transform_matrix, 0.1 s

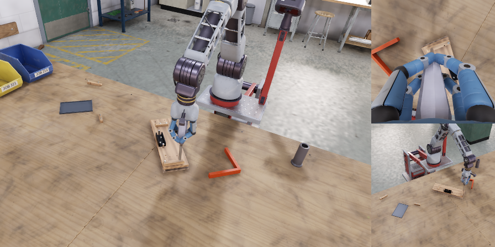R 875 -4 160, -1 -2 -100, 34 -94 1, 0, tips 21 -2 144, 18 8 145, -18 3 145, -18 -6 144. Base. Camera 1562 265 764, -75 -28 -59, -42 91 9
matrix: 0.942 0.337 -0.010 0.875 0.337 -0.941 -0.018 -0.004 -0.015 0.014 -1.000 0.160; gripper: 0.000; thumb: 0.021 -0.002 0.144; index: 0.018 0.008 0.145; middle: -0.018 0.003 0.145; ring: -0.018 -0.006 0.144
base: 0.000 0.000 0.000

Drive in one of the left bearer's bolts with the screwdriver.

matrix: 0.941 0.337 -0.007 0.874 0.337 -0.941 -0.018 -0.004 -0.013 0.014 -1.000 0.161; thumb: 0.018 0.020 0.129; index: 0.018 -0.027 0.121; middle: -0.018 -0.030 0.119; ring: -0.018 0.027 0.121
